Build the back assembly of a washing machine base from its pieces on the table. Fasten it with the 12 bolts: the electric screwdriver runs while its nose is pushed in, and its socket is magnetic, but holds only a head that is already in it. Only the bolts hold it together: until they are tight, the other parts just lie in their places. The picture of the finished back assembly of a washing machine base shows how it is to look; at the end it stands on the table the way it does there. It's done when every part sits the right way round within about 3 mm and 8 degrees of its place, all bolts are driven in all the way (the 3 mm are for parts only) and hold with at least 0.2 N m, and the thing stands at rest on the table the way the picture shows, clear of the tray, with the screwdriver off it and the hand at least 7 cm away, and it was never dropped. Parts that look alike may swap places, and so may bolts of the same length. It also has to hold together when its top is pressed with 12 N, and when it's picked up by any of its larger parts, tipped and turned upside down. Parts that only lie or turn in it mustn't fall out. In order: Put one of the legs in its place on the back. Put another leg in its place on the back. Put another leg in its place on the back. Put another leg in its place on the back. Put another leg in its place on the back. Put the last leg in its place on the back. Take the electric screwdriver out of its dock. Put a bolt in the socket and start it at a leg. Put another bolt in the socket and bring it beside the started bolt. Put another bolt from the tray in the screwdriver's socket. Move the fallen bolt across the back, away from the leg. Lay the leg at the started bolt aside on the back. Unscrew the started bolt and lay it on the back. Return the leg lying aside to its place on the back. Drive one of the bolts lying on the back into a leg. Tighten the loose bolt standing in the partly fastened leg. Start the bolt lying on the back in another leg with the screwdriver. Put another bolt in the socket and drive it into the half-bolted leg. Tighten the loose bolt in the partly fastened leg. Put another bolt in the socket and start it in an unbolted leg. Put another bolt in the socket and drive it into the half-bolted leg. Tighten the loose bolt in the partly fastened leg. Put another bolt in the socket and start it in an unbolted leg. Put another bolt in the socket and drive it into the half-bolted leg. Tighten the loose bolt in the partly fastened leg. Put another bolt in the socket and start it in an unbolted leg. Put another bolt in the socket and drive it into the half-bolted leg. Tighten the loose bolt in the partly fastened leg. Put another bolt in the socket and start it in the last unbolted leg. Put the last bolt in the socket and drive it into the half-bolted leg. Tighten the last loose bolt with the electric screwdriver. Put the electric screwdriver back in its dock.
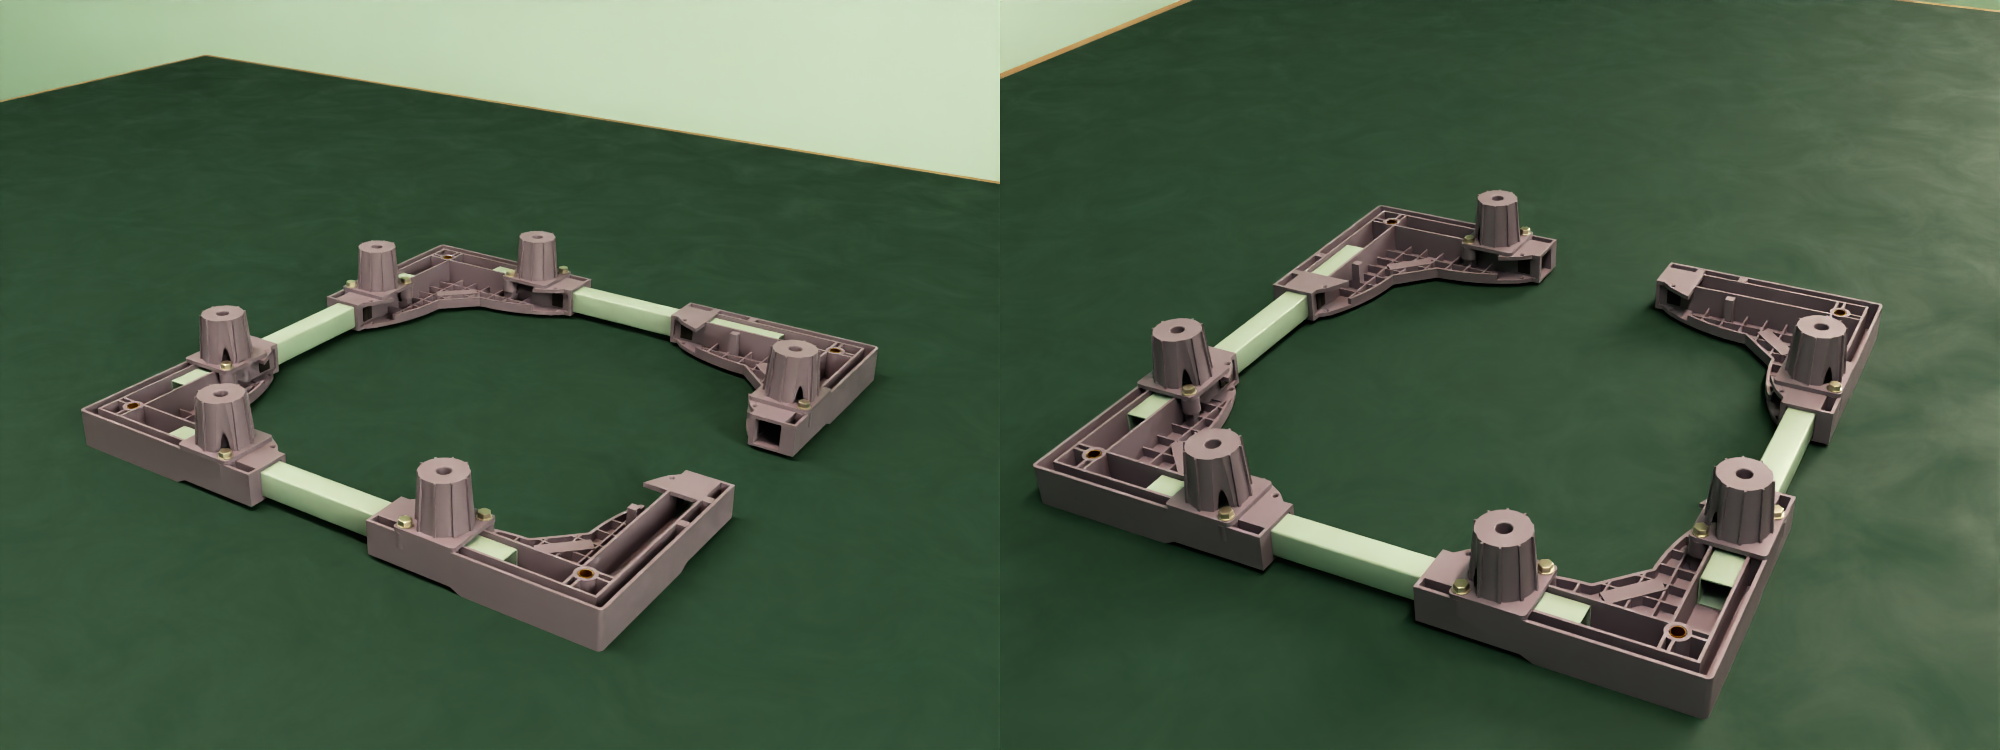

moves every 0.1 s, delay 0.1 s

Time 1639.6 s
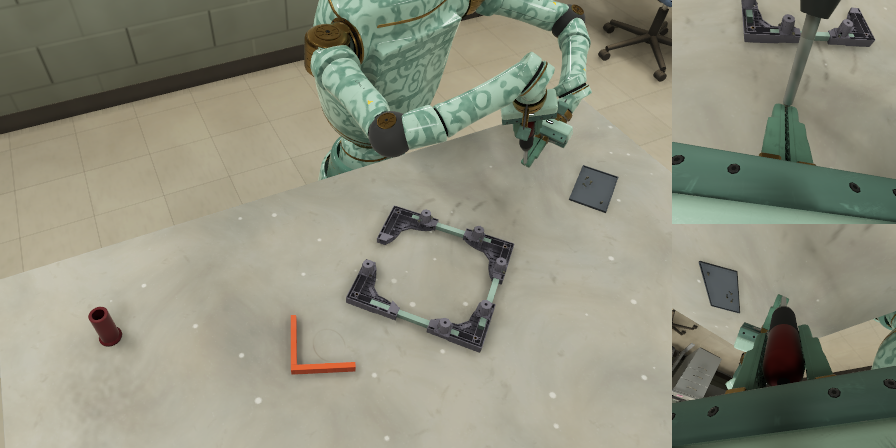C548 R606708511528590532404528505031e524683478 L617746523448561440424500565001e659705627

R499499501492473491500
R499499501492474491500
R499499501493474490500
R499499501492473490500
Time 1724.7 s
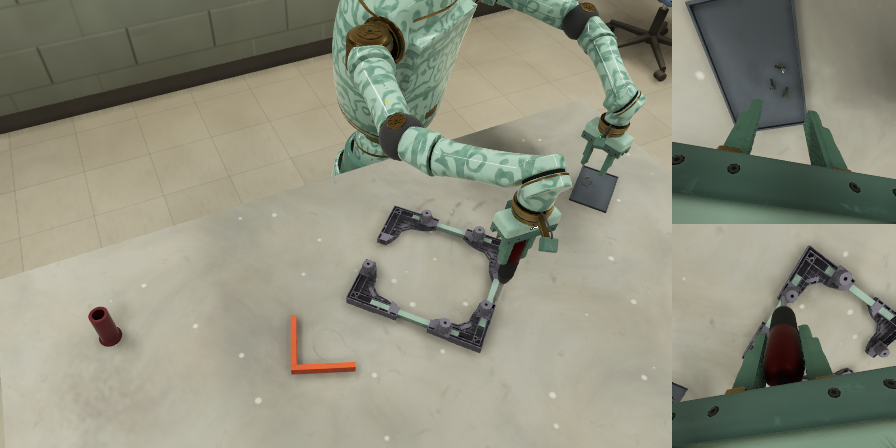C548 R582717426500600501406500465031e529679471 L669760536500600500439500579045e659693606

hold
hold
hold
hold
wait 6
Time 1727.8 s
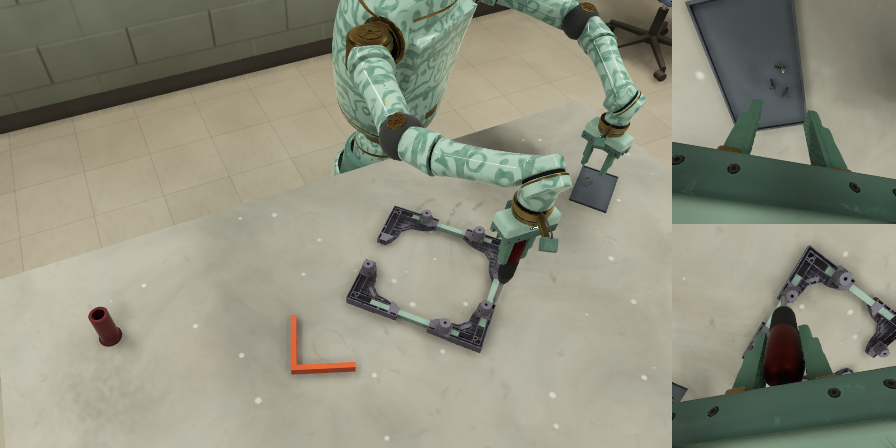C548 R582717426500600501406500465031e529679471 L669760536500600500439500579045e659693606

hold
hold
hold
hold
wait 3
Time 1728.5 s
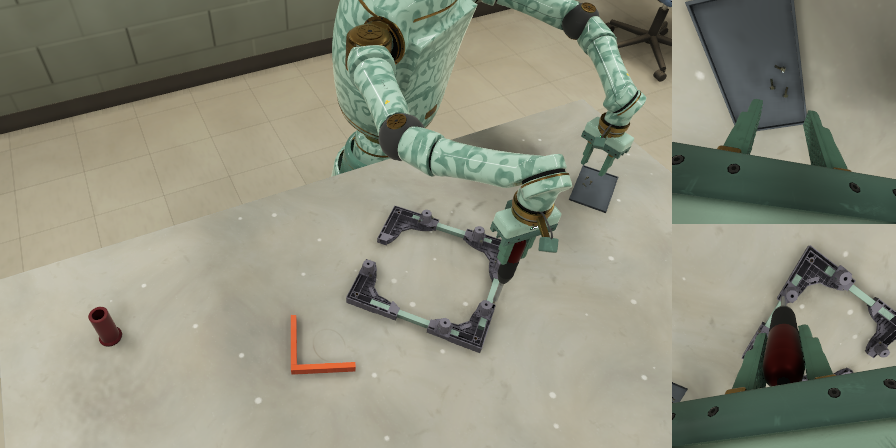C548 R582717426500600501406500465031e529679471 L669760536500600500439500579045e659693606

hold
hold
hold
hold
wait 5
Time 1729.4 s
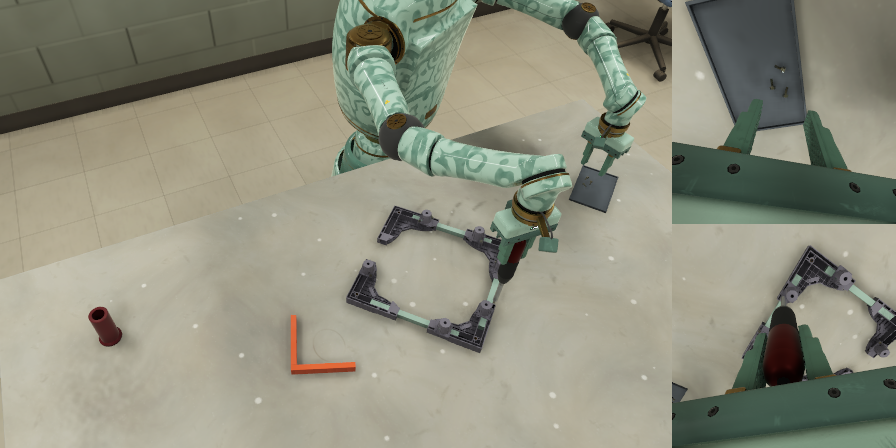C548 R582717426500600501407500465031e529679471 L669760536500600500439500579045e659693606

hold
hold
hold
hold
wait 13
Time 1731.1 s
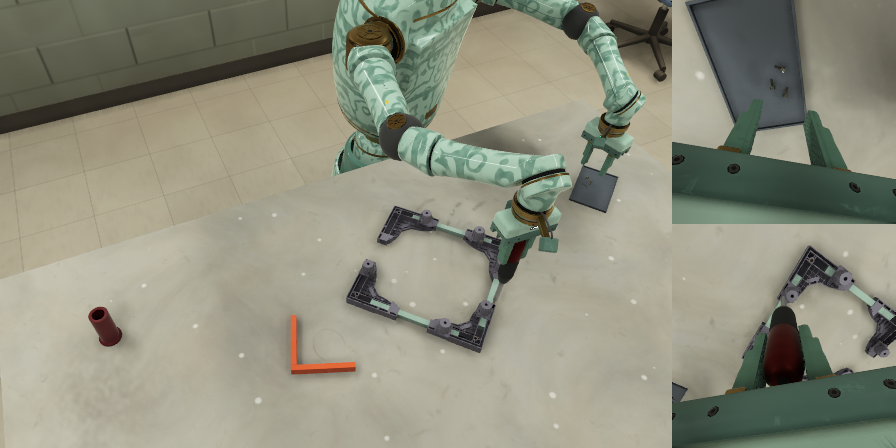C548 R582717426500600501406500465031e529679471 L669760536500600500439500579045e659693606

hold
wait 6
L500499501500500500464
R500497501 L500501500
R500494501 L500504500
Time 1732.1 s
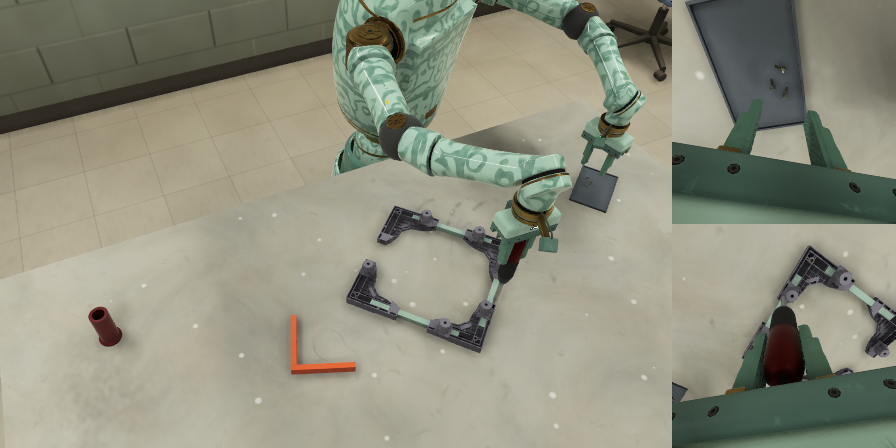C548 R582717426500600501407500465031e529679471 L669760536500600500439500580033e659693606

R498493501 L499507500
R495494500 L499509501
R494495499 L500510501500501500500
R494497500 L501509500
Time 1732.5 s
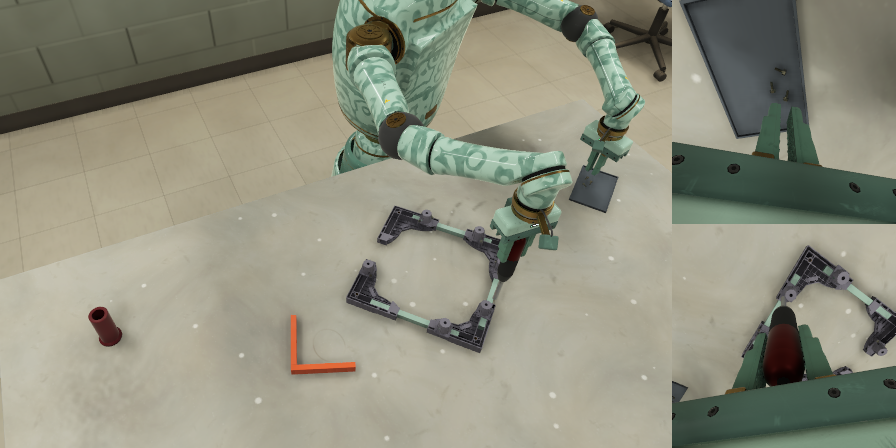C548 R581715426500600501406500465031e528678471 L669763536500600500439500579009e658695606

R496498500 L500507500
L499505500
R499497501 L499504501
L499504501
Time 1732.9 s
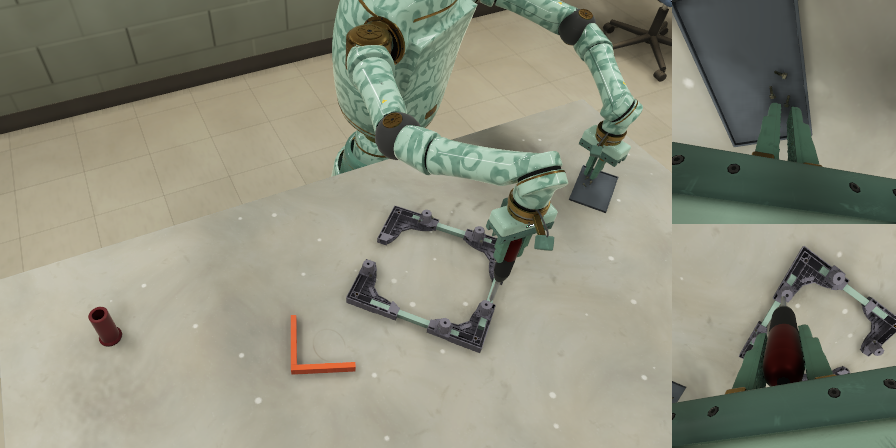C548 R579715426500600501407500465031e527678471 L669767536500600500440500580009e657697605

R499498501 L500503501
L500501500499500499491
hold
L500500501500500500500
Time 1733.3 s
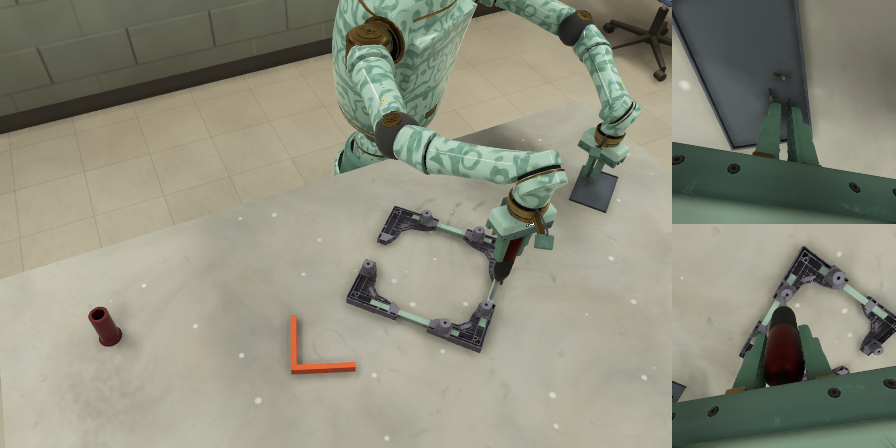C548 R579715426500600501407500464031e527678471 L669768536501600500440501580007e657697605

hold
hold
hold
hold
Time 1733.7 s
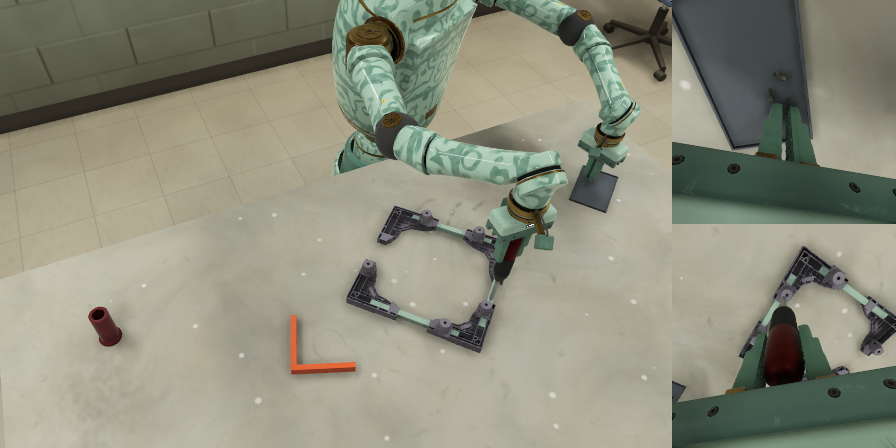C548 R579715426500600501406500465031e527678471 L669768536501600500440501580006e657697605

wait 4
L500498500
L500495500
L500491499
L500489499
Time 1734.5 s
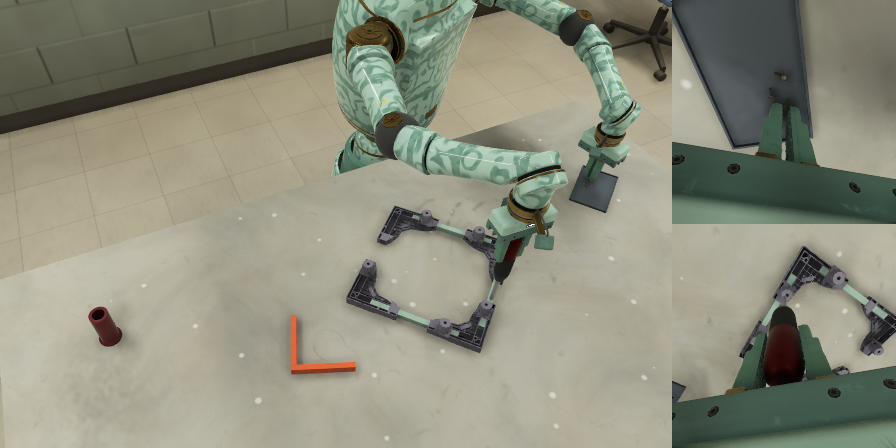C548 R579715426500600501407500465031e527678471 L669767536501600500440500580006e657697605

L502491495
L505495488
L507497483
L508498481
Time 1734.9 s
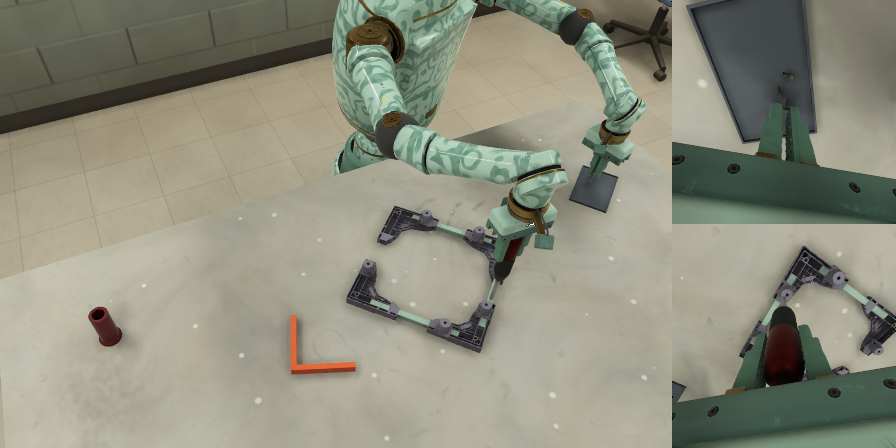C548 R579715426500600501407500465031e527678471 L671764533500600500440500580006e656695602

L507500484
L504503489
L502507495
L501509498
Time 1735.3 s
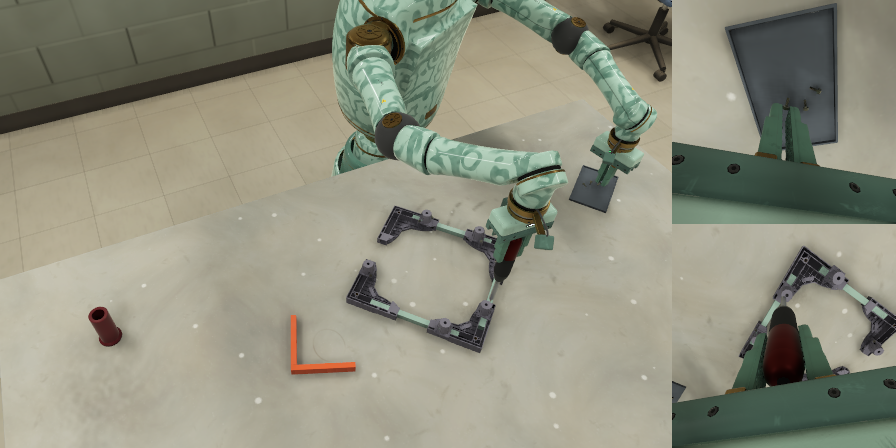C548 R579715426500600501406500465031e527678471 L673764526500600500440500580006e649696592

L501507499
L500504500
hold
L500500501500500500514
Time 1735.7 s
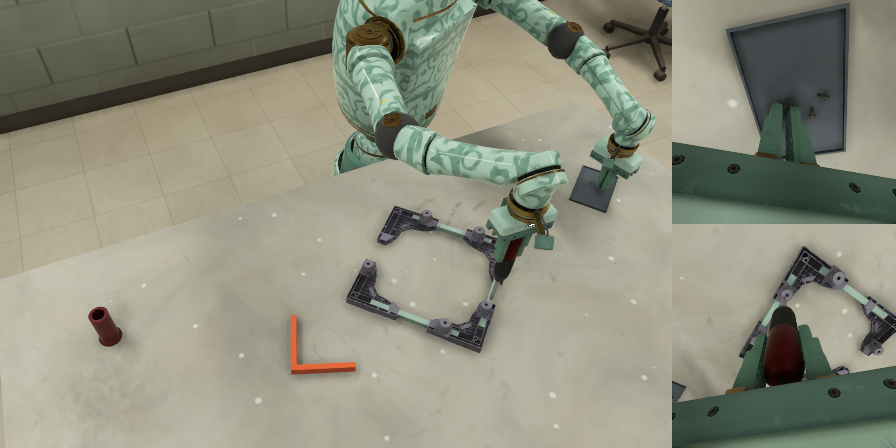C548 R579715426500600501407500465031e527678471 L674768525500600500440500580006e646698590

L500499500500500500504
L499499500
hold
hold
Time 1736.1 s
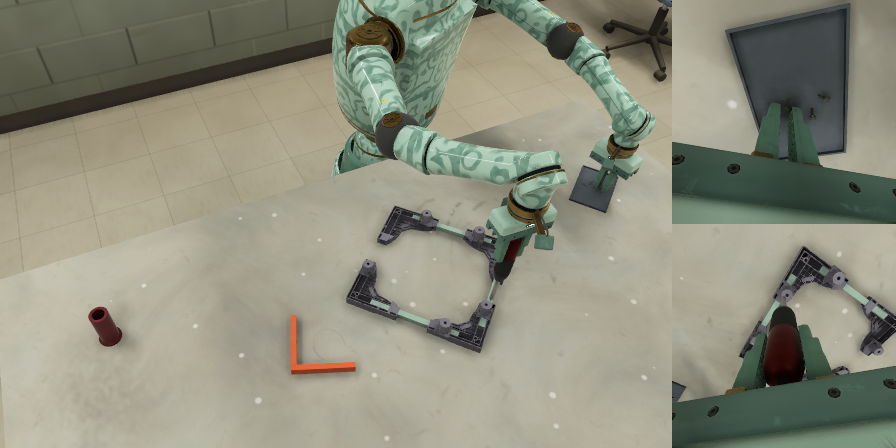C548 R579715426500600501407500465031e527678471 L674768525500600500440500580010e646698590

hold
hold
hold
hold
L499498501
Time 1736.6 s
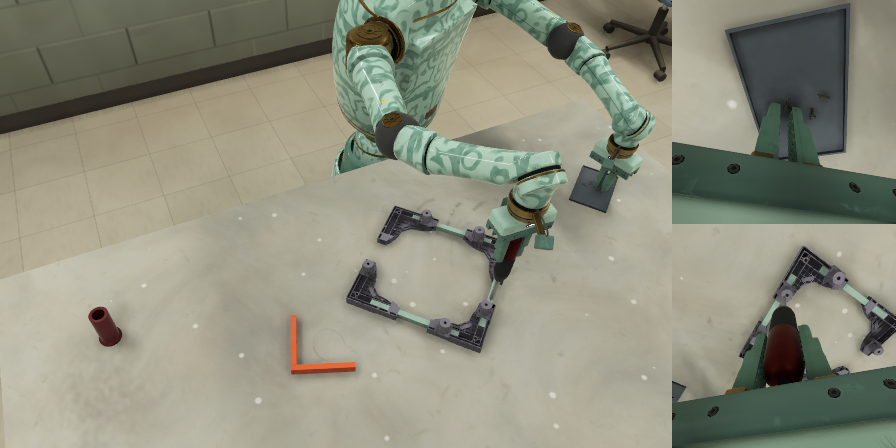C548 R579715426500600501407500465031e527678471 L674768525500600500440500580010e646698590

L499495501
L500491501500503500500
L500488501500507500503
L499488500500515500500
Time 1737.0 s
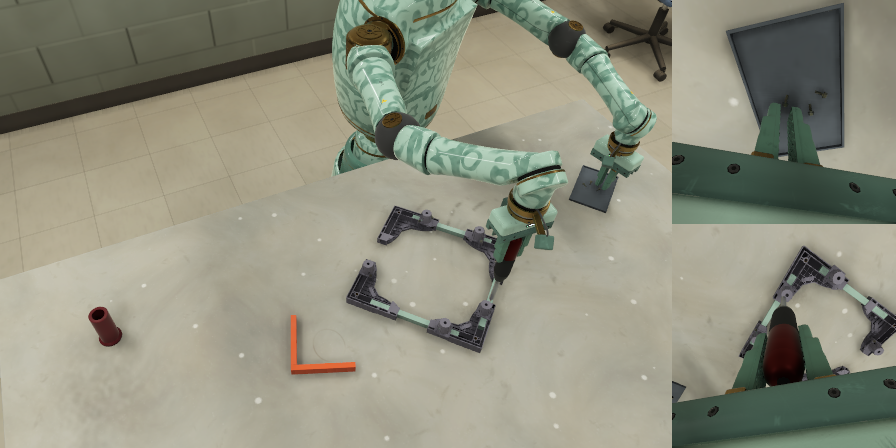C548 R579715426500600501407500465031e527678471 L674765525501600500443500582010e647697591

L498491499500526500505
L497494499500536500500
L496496499500544500505
L496497499500548500500
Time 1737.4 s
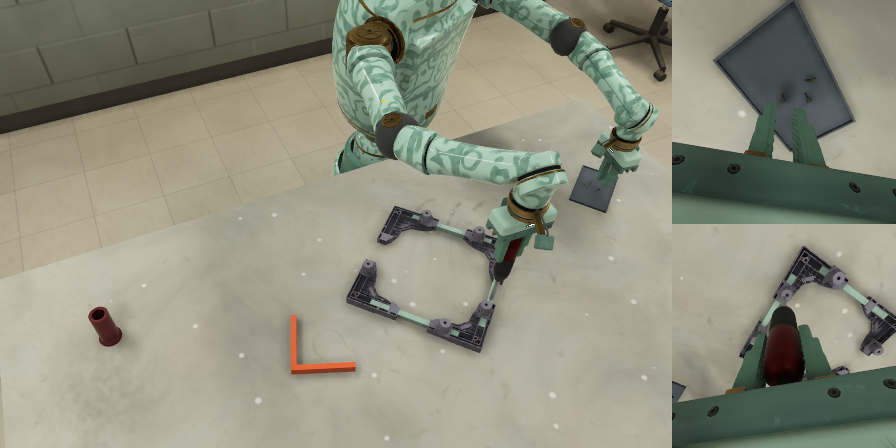C548 R579715426500600501407500465031e527678471 L673762524501600500483501599022e648696591

L496498498500550501505
L497498498500550500500e498499497
L497498498500549500504
L498497499500549500500
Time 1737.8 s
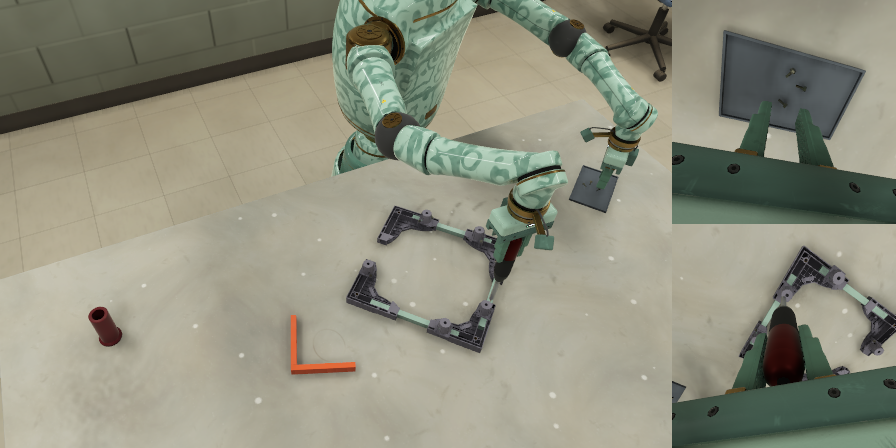C548 R579715426500600501407500465031e527678471 L672761523500600499555501583031e647696591

L497497499500549500505
L497498499500549500500
L497498499500549500504
L497498499500549500500
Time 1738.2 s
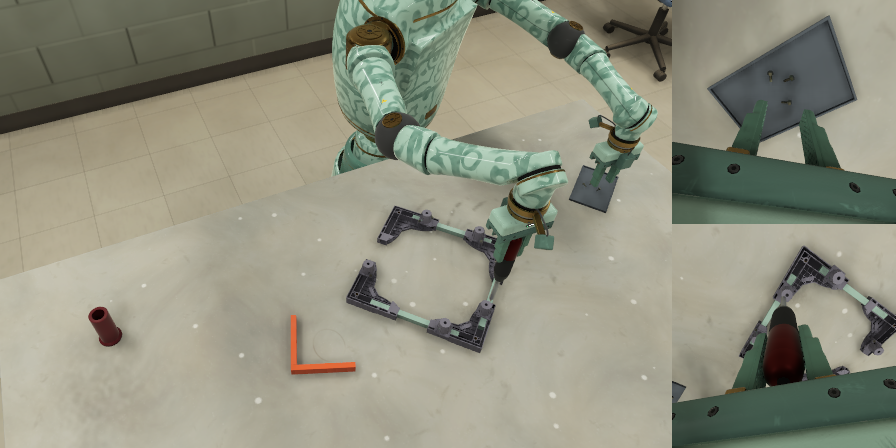C548 R579715426500600501407500465031e527678471 L671761521499600500597501523040e646697590

L497498498500549500504
L497498498500546500500e500499499
L497498499500543500500
L498498500500533500500
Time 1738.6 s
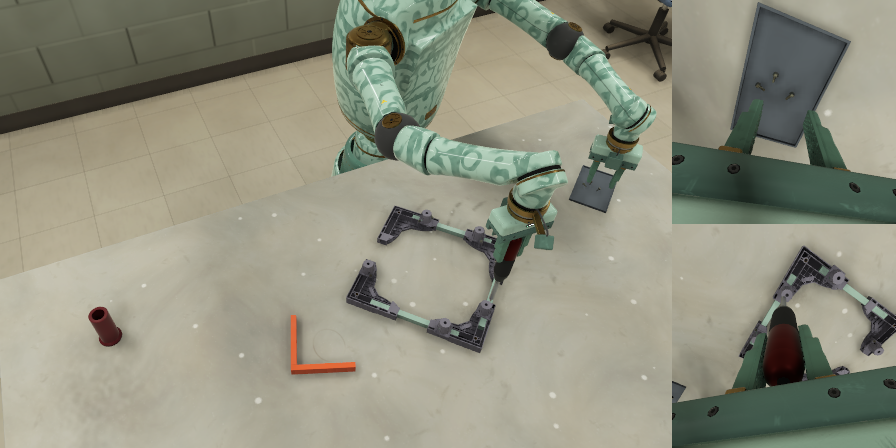C548 R579715426500600501406500465031e527678471 L669760520499600501588501453044e645697589

L498498499499523500500
L499499500499512500500
L500500501500504500504
hold
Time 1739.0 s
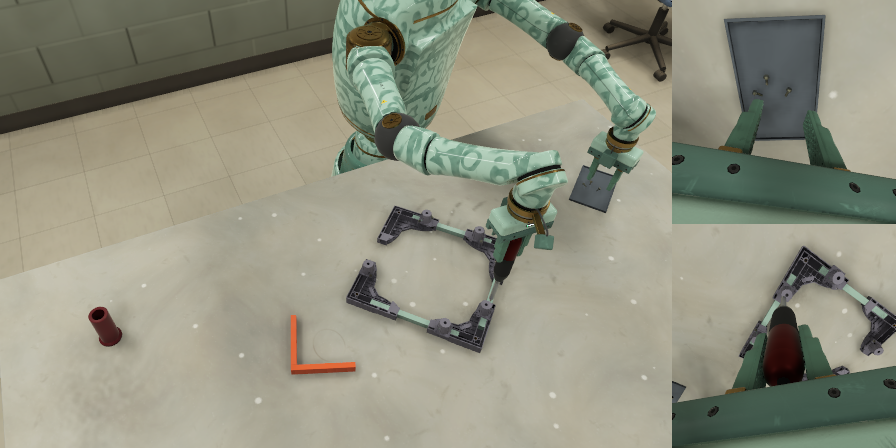C548 R579715426500600501406500465031e527678471 L668760520499600500571501429045e646698589

hold
hold
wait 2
L499499500500500499503
hold
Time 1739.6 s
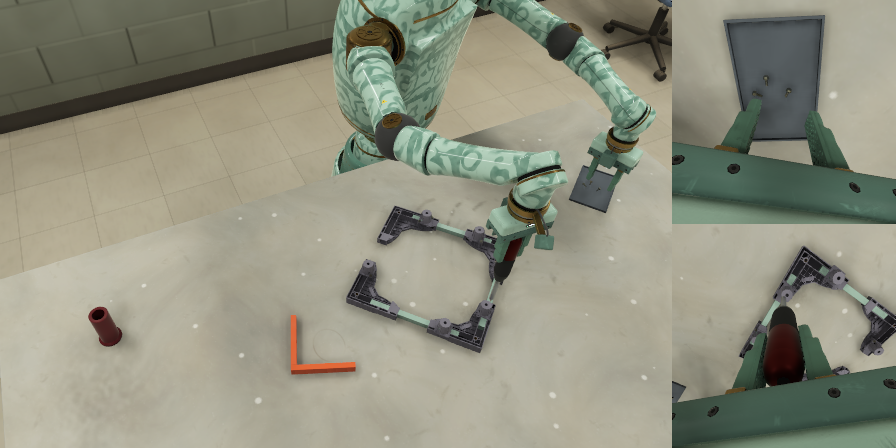C548 R579715426500600501407500465031e527678471 L669760520499600500571501429048e646698589

L499499501500500500494
hold
R499500501
R499501501
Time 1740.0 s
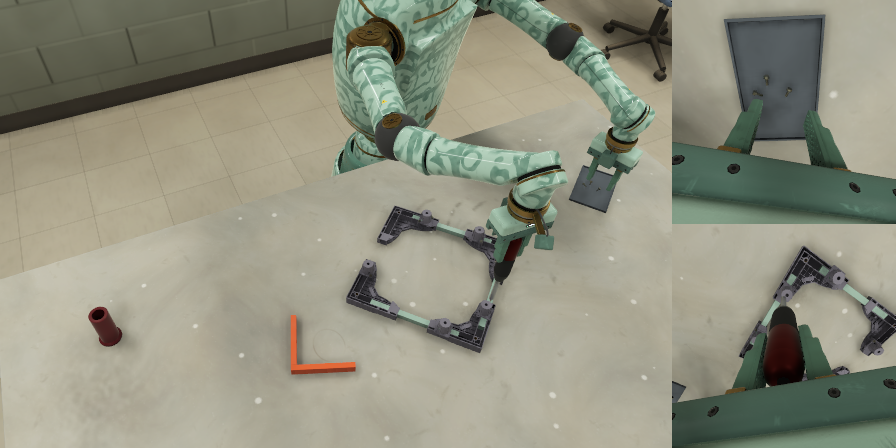C548 R579715426500600501407500465031e527678471 L668760520499600501571501429045e646698589

R500502500
R500502500
R500502501
R499502501
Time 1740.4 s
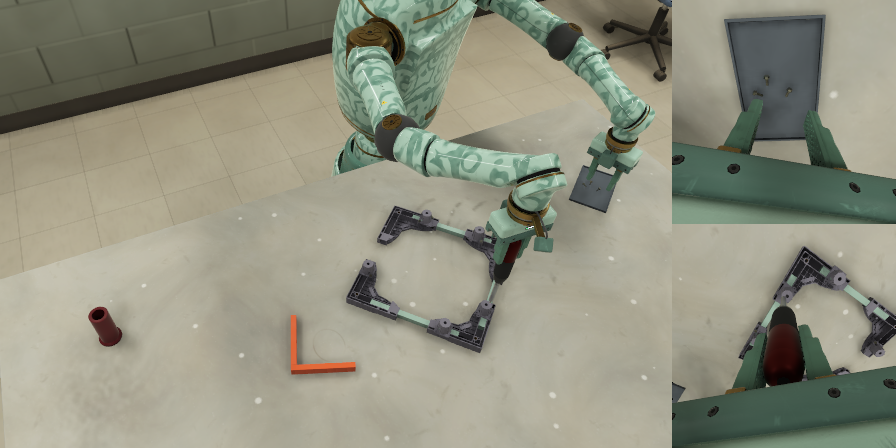C548 R579716426500600501407500465031e527679471 L668760520499600501571501429045e646698589

R499503501
R500503501
R500498501
hold
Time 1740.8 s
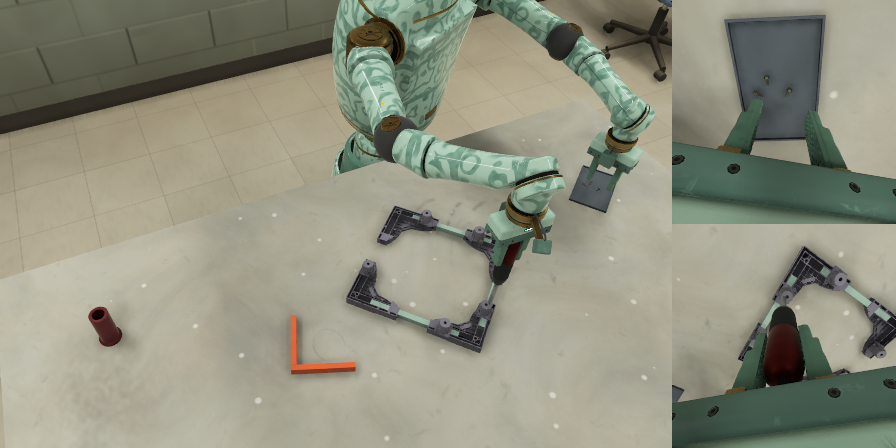C548 R579718426500600501406500465031e526680471 L668760520499600501571501429045e646698589

hold
hold
hold
hold
